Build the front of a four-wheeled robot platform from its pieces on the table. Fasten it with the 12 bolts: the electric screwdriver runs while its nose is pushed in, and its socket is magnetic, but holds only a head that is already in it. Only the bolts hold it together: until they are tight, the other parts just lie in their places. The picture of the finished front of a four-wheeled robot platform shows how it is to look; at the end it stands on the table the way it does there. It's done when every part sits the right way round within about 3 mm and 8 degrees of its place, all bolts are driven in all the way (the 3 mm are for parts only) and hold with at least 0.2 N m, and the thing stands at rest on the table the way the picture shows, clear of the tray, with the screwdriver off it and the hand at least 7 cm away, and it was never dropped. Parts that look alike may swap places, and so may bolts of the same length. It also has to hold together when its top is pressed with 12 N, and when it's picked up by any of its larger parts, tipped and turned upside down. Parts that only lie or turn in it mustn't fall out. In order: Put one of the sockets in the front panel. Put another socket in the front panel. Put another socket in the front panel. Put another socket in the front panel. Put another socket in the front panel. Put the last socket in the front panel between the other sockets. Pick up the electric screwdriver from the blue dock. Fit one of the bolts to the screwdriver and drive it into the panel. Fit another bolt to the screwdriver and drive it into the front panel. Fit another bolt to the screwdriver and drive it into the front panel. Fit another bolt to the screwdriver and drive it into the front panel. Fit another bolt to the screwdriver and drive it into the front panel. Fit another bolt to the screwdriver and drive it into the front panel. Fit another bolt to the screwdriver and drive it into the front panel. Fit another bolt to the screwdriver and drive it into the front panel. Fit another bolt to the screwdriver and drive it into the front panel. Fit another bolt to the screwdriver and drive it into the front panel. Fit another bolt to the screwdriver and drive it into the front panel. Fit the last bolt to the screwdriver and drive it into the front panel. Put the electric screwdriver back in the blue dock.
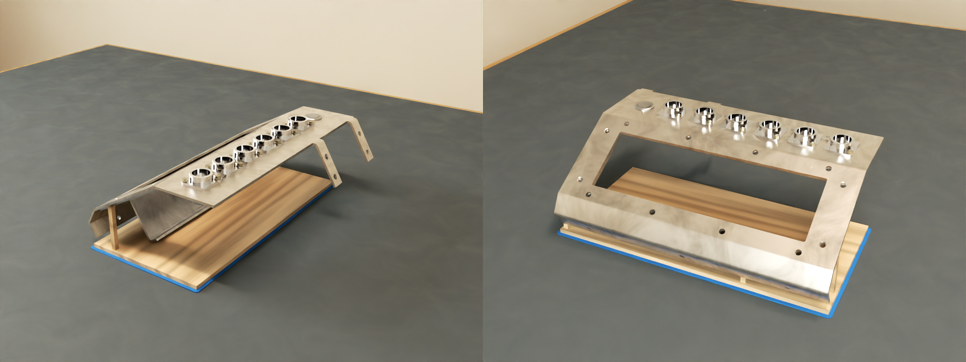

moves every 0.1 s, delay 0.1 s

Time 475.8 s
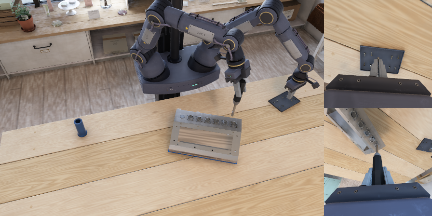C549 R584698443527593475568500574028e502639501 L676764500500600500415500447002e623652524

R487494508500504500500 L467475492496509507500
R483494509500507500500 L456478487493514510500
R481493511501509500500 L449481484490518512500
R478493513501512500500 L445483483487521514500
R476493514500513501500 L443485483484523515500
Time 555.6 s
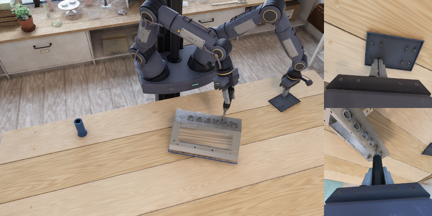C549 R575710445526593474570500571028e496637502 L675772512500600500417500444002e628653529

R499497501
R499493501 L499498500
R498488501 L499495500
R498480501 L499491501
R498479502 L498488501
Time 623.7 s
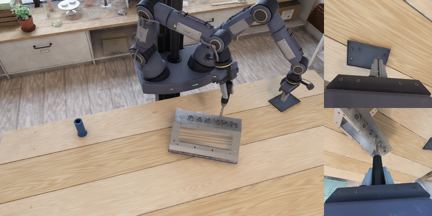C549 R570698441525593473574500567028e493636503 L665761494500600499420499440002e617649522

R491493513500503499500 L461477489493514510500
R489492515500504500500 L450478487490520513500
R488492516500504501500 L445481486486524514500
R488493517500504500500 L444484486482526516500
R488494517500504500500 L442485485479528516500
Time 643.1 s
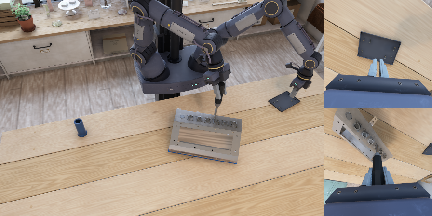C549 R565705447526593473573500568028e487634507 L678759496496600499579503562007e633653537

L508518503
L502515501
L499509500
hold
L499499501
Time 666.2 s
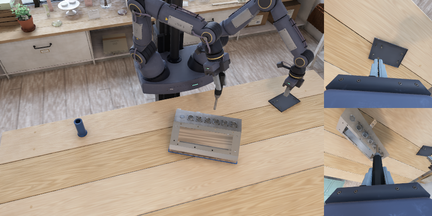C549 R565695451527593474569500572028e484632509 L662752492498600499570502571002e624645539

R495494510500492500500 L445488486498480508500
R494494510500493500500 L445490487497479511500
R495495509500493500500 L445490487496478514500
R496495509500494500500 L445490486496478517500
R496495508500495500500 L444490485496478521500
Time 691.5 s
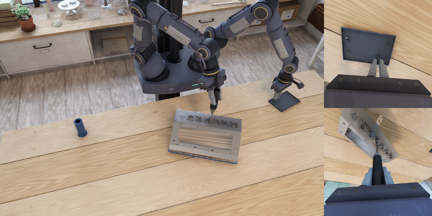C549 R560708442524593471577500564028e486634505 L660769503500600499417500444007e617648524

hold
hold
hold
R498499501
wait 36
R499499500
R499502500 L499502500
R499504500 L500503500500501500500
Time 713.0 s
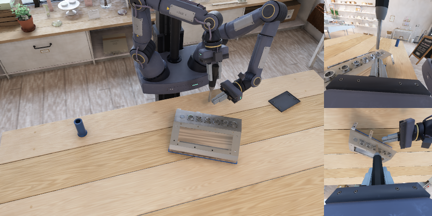C549 R558691459511593465595500531028e484630518 L562735466414517453452499588002e630655528

L485499493499499500500
L491499496
hold
hold
hold
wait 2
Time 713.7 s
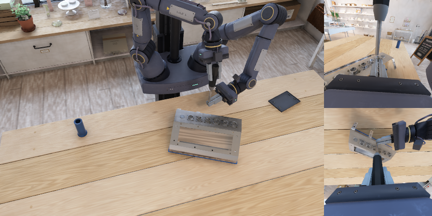C549 R558691459511593465595500531028e484630518 L557734462414516452451500587002e629657524

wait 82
R499500502 L499499501500501500500
R499501504 L499499501500502500500
R498502504 L499500501500503500500
R498502503 L499500501500503500500
R498502502
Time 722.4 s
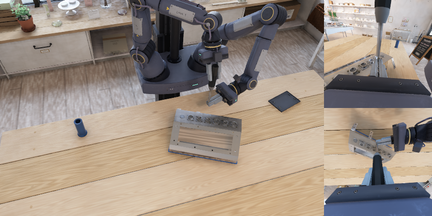C549 R558692460511593465595500531028e483630518 L557734462412516454454500589002e628657523

R499501502
R499501502
hold
R499500501
R499500502
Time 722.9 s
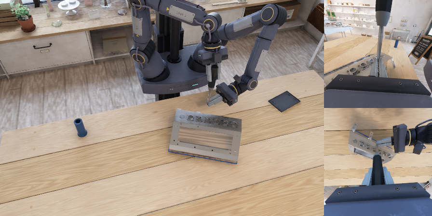C549 R558693460511593465595500531028e483630518 L557734462412516455455500589002e628657523

hold
R499499502
hold
hold
R499499501
hold
R499500500
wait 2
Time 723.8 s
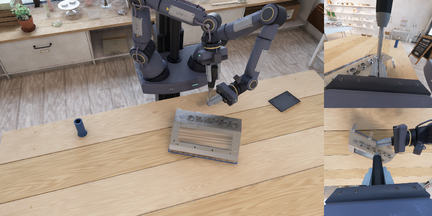C549 R558694460511593465595500531028e483630518 L557734462412516455455500589002e628657523

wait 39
L499500501500500500514
L499500501500500500507
hold
hold
hold
hold
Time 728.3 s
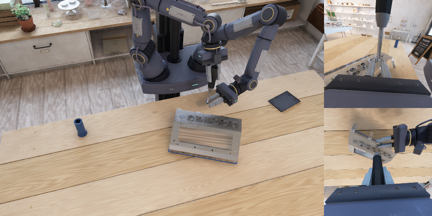C549 R558694460511593465595500531028e483630518 L557734462412516455455500589010e628657523

hold
hold
L501499501
R499498501 L507499504
R499497502 L515500509500500499500
R499496502 L525503514498500495500
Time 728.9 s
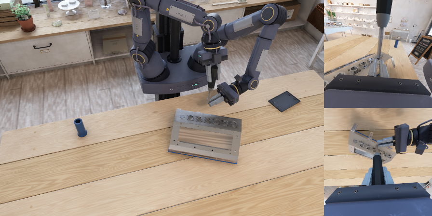C549 R558694460511593465595500531028e483630518 L559734463412516455455499589007e629657524

R499496500 L534505516495501491500
R499498497500499500500 L543506519493501486500
R498500495500497500500 L549507522492501481500
R498501493500494500500 L551508523491503477500
R498502492500492500500 L550509521491505475500
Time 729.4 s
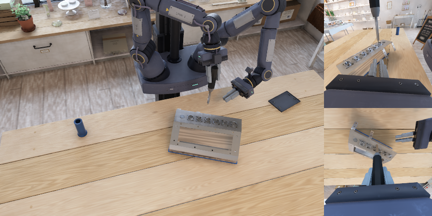C549 R558694458512593465594500534028e483630518 L582738473417532454458521588007e630651536

R497503490500490500500 L551510520491506473500
R497504490500489500500 L552511520490507472500
R496505490500487500500 L553510521491510470500
R497507491500487499500 L551509520492512469500
R497507492499489499500 L551509520493514467500
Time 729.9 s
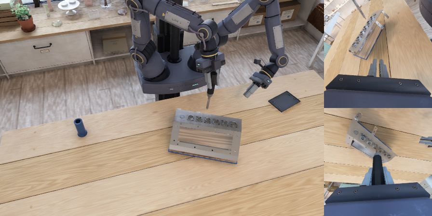C549 R557697453519593469585500553028e481631514 L610743483435562455490551585007e626644548

R497508494499490500500 L552510520494516467500
R498507496500493500500 L552510520496517469500
R498507497500496500500 L555511521498518469500
R499507499500498500500 L554510521500518470500
R498507501500499500500 L553510521502519471500
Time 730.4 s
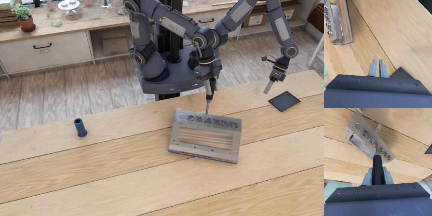C549 R556701449524593471577500564028e480631512 L640749494467587464546549574007e622640553

R499505501 L553510519504519474500
R499504500 L554511519505518476500
R499503501 L552513519505516479500
R498502501 L548514519505514482500
L540516517505512485500
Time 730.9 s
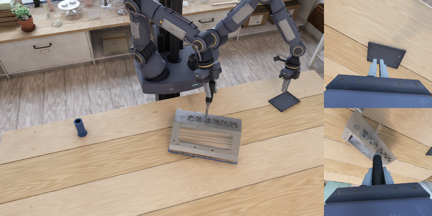C549 R556705449524593471577500564028e480632511 L668755503498597476583515554007e625642551

L533518515504509489500
L523519510503505493500
L514519505502502496500
L505517502
L501513501
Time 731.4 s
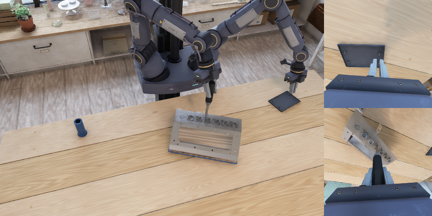C549 R556705449524593471577500564028e480632511 L682765509509598481590500544007e632649547

L499506501
hold
hold
R499499501
hold
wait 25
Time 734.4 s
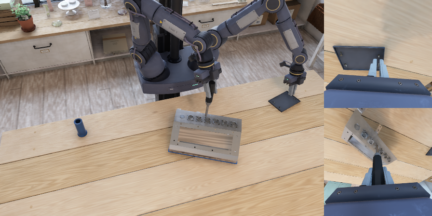C549 R556705449524593471577500564028e480632511 L683768509510598481590500544007e634651546

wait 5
R498500501
R498501501
R498502501
R498502501
R499502501
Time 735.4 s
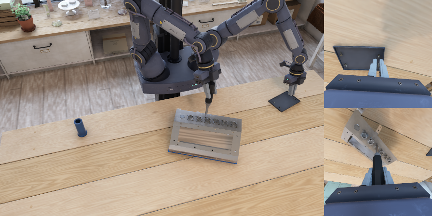C549 R556706449524593471577500564028e480632511 L683768509510598481590500544007e634651546

R499502501
R498502501
R498501501
R498500501
R498500501
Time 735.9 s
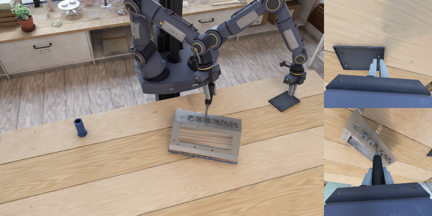C549 R556708449524593471577500564028e480632511 L683768509510598481590500544007e634651546

R498500501
R499500501
R499499501
hold
hold
hold
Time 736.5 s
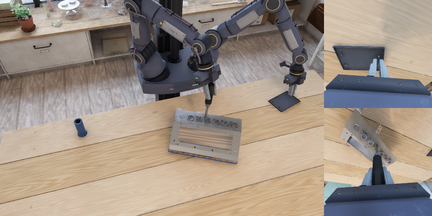C549 R556708449524593471577500564028e480632511 L683768509510598481590500544007e634651546

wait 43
R498500501 L499500501
R498502501 L499501501
R498504501 L498503501
R499505501 L498503501
R499505501 L498503501
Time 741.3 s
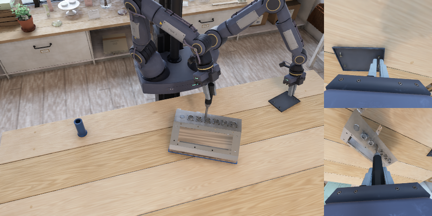C549 R555708450524593471577500564028e480632511 L682769509510598481590500544007e635651546

R498505501 L499503501
R498505501 L499503500
R498505500 L499502500
L499501500
L499501501
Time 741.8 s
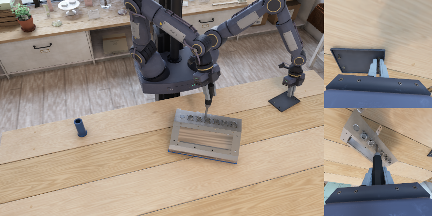C549 R555709449524593471577500564028e481632510 L682771509510598481590500544007e636652546

R499505501
hold
L500499500499500500493
hold
hold
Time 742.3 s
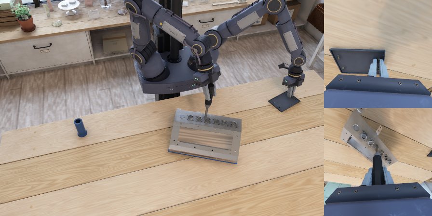C549 R556709450524593471577501564028e481632510 L682772509509598480590500544007e636653546

hold
hold
hold
hold
hold
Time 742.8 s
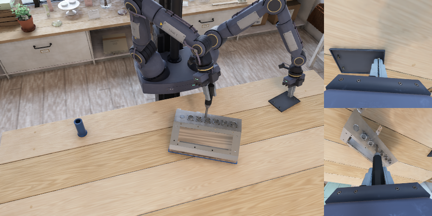C549 R556709449524593471577501564028e481632510 L682772509509598480590500544002e636653546

hold
R499504501
R499505500
hold
hold
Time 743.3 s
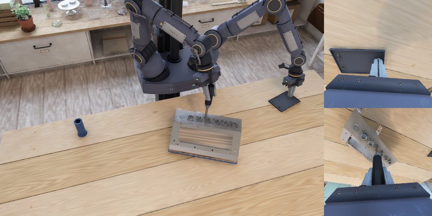C549 R556710449524593471577501564028e481632510 L682772509509598480590500544002e636653546

hold
hold
hold
hold
hold
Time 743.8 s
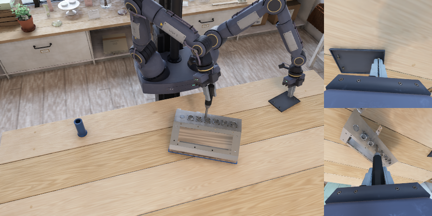C549 R556710449524593471577500564028e481632510 L682772509509598480590500544002e636653546

R499504500
hold
hold
R498504501
hold
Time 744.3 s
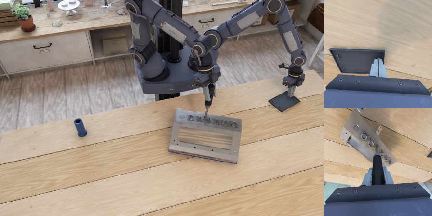C549 R556710449524593471576501565028e481632510 L682772509509598480590500544002e636653546

hold
hold
hold
R499505500
hold
hold
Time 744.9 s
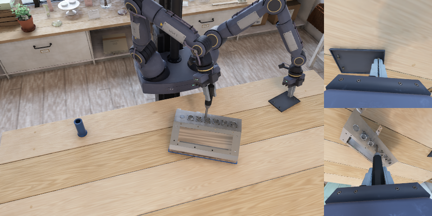C549 R556710449524593471577500564028e481632510 L682772509509598480590500544002e636653546

hold
hold
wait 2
R498501501
R498497501
R498493500 L498497500
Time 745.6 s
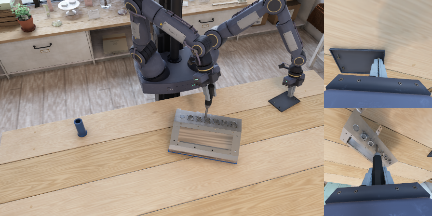C549 R556709449524593471577500564028e481632510 L682772509509598480590500544002e636653546

R499489501 L498495500
R500482502 L499492501
R502479505 L499489501
R503481506 L499488500
R503484507 L499488500
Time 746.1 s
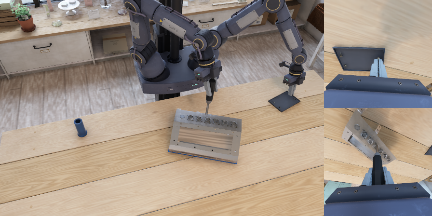C549 R556702450524593471577500564028e480632511 L682768509509598480590500544002e635651547

R502488505 L500490501
R501492504 L500493501
hold
hold
hold
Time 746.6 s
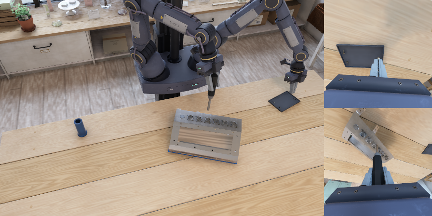C549 R558698452524593471577500564028e480631513 L682765509509598480590500544002e633649548

hold
hold
hold
hold
R499498501
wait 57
L498497501
R499498501 L498489500
R499497501 L495482498500499500500
R498496502 L485478494500496501500
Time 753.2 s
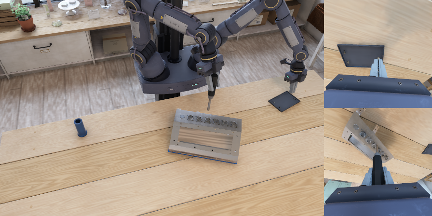C549 R558698452524593471577500564028e480631513 L682763509509598480590500544002e632648548

R498495502500501500500 L472478489499492502500
R499494503500503500500 L461481486499488503500
R499494504500504500500 L454484484498484505500
R499494505500506500500 L450486483497482507500
R499493505500507499500 L448487483497481509500
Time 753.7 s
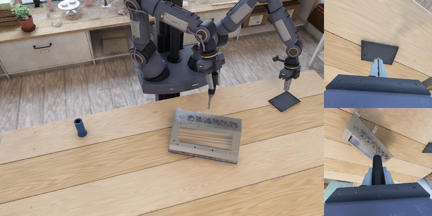C549 R558696453522593471579500561028e480631513 L667753503509598480580505560002e621640550

R499493506500507499500 L449489483497480511500
R499494506500507500500 L448489482496479513500
R500495506500507500500 L445489481496477515500
R500495505500506500500 L445489481496477518500
R500495505500505500500 L444490481496477522500
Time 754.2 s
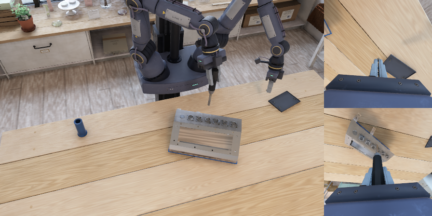C549 R558694456519593468586500550028e481630515 L639747493497597475548523584002e612635555

R499496505500505500500 L444490481497477525500
R499496504499504500500 L446489480498479527500
R499496504499503500500 L446489480498481529500
R499497504500503500500 L446489479499482531500
R499497505500503500500 L445489478501483533500
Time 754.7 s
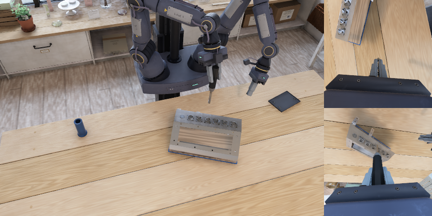C549 R558692458516593466590501543028e482630517 L609742483466587465497536593002e611634555

L445489478502486534500
R499497502500501500500 L447489479502489532500
L446489479502491531500
L450491480502494528500
L456493482502496524500
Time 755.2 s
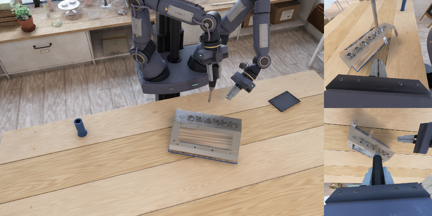C549 R559691459514593465592501540028e482630517 L580737473431559457458516589002e616639543

L463494484502497518500
L470495486501498510500
R499498502 L476496488500499505500
L482497491
L488498494
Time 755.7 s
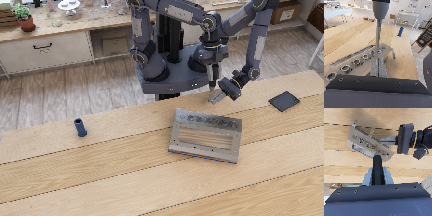C549 R558691459514593466592501540028e482630517 L561734464420539455451499587002e618645531

L494499497
hold
hold
hold
R499499501
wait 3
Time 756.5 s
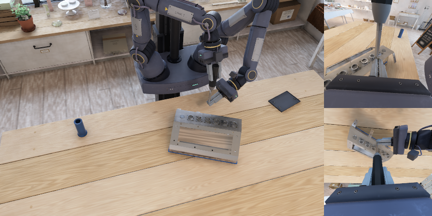C549 R558691459514593466592501540028e482630517 L558734463419539455451499587002e618645529

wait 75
R499500503 L500499501500502500500
R499501504 L500499501500503500500
R499502505 L499499501500503500500
R499501504 L499499501500503500500
R499501503 L499499501
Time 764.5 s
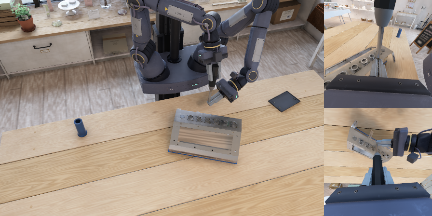C549 R558692460514593466592501540028e482630518 L558734463418539458455499589002e618646529

R499501501 L499500501500501500500
R498501501
R498501501
hold
hold
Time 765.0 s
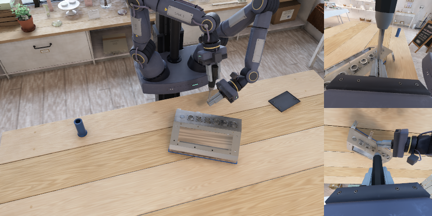C549 R558693460515593466592500540028e481630518 L558734463417539460456499590002e618646528

R499499502
R499499503
hold
R499500501
hold
R500501500
L499498501
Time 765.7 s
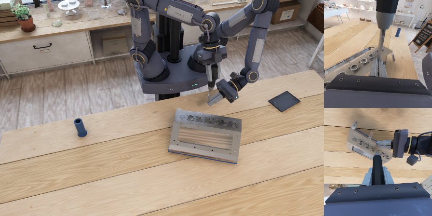C549 R558693461515593466592500540028e481630518 L558734463417539460456499590002e618646528

hold
hold
hold
R499499501
hold
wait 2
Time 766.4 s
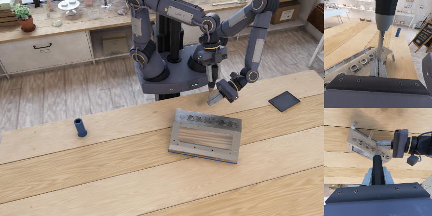C549 R558694461514593466592501540028e482630518 L558734463417539460456499590002e618646528

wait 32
L500499501500500500514
L499499501500500500507
hold
hold
hold
L500500501
hold
